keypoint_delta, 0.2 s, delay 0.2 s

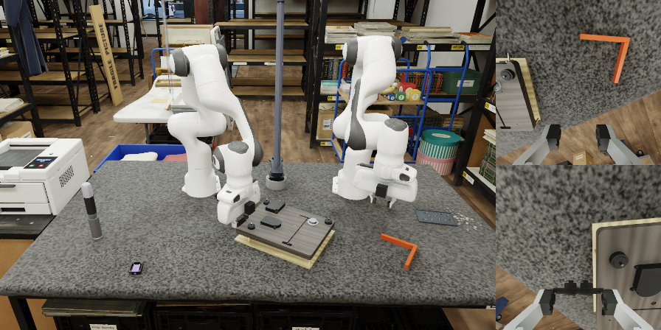R -26 744 1089, 2 100 -1, 59 0 80, 52. L 457 660 1073, 0 100 0, 85 0 -52, 39. Camera 879, 0 44 90, 100 0 0

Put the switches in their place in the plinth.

R518501496539499495495500497 L500500500
